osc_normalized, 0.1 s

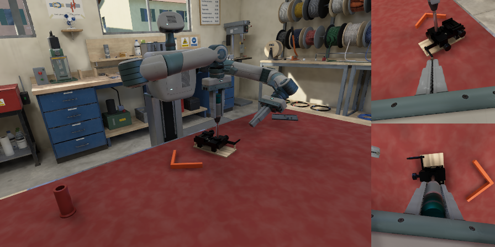R 563 -90 178, -1 0 -100, 0 -100 0, 34. L 620 85 101, -15 -81 -57, -98 18 0, 3. Base. Camera 1245 -706 481, -79 51 -35, 57 82 -7

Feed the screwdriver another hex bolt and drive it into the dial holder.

[0.000, 0.000, 0.000, 0.000, 0.000, 0.000, 1.00, -0.001, -0.002, 0.002, 0.000, 0.000, 0.000, 0.99, 0.000, 0.000, 0.000]
